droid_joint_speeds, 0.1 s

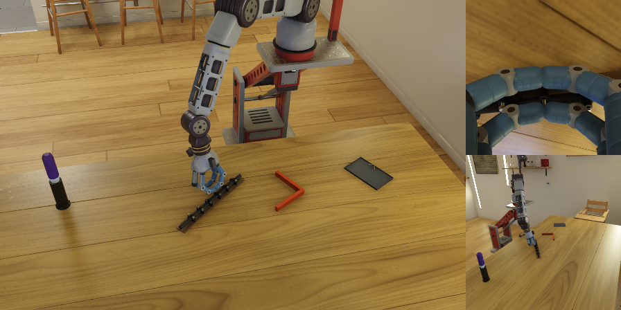R joints 48 68 82 31 31 165, 691 -434 24, 23 14 -96, -51 86 0, 0, tips 18 -6 129, 18 4 129, -18 7 131, -18 -6 131. Torso joints 531. Base. Camera 1802 -615 1125, -75 17 -64, 22 98 1

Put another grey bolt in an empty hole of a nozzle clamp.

[0.00, 0.00, 0.00, 0.00, 0.00, 0.00, 1.00, 0.000, 0.000, 0.000, 0.000, 0.000, 0.000, 0.000, 0.000, 0.000, 0.000, 0.000, 0.000, 0.000, 0.000, 0.000, 0.00]
